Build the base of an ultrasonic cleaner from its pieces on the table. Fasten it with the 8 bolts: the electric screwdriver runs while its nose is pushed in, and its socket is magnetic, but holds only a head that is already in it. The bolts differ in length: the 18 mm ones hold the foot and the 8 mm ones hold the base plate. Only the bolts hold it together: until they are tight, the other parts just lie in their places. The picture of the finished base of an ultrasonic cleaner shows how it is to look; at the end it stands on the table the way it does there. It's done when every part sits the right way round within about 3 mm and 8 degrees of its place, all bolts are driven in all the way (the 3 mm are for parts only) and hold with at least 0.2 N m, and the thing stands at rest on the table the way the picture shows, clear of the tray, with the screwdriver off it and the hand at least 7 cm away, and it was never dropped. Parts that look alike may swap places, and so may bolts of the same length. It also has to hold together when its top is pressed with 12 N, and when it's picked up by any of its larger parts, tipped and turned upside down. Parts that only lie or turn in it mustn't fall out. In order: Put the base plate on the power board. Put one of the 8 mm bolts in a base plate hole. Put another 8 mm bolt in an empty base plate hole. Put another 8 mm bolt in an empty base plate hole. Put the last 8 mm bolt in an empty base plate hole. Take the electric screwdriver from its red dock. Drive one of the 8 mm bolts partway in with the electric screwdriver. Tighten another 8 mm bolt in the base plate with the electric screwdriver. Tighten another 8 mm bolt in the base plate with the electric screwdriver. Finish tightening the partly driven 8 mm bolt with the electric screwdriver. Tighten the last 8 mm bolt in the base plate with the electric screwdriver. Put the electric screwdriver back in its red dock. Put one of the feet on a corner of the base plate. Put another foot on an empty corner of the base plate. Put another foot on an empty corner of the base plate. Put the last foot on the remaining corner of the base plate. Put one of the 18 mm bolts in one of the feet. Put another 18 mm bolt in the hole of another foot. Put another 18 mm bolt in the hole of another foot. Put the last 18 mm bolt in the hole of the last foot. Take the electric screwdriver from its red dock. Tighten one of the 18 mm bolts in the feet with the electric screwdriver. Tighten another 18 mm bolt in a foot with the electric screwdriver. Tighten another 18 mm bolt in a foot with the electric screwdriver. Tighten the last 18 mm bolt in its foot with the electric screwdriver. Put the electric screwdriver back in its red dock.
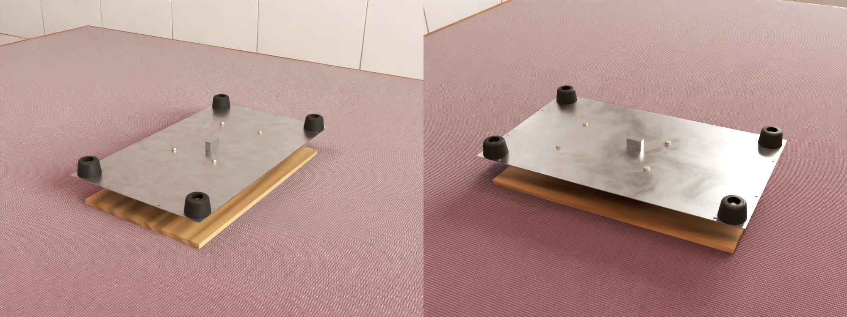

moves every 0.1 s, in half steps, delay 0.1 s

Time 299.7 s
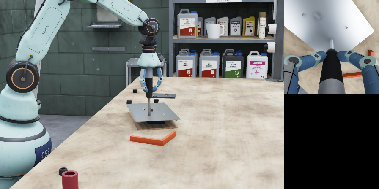C512 R505582656500600498541498409023t500481646i516510646m482511646e432480632

Rt498527484
Rt498527484
Rt498527485
Rt498527485
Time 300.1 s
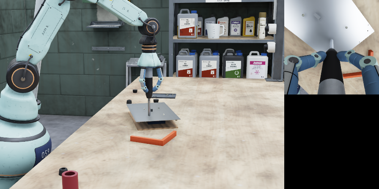C512 R505582656500600498541498409023t500481646i516510646m482511646e432480632

Rt498527485
R506500502500500506500t498527485
R518500501501500514500t498527485
R526502499501500520500t498527485i469482476m535477471
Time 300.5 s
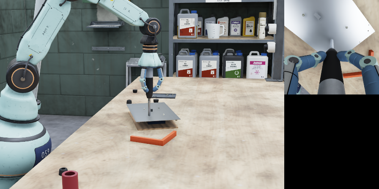C512 R507582656495600497541500409023t500481646i516510646m482511646e436482632

R526502499501500522500t498527484
R518504499501500516500t498527484
R508506500t498527484
R500508500t498527484
